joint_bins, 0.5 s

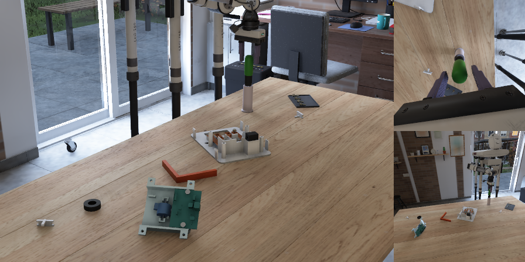R joints 104 105 -87 139 102 -81 124, 503 -172 213, 0 0 -100, -100 -1 0, 56. Torso joints 671. Base. Camera 1671 -1985 779, -57 73 -37, 79 62 0

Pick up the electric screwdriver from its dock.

123 119 106 130 105 136 133 131 128 128 128 128
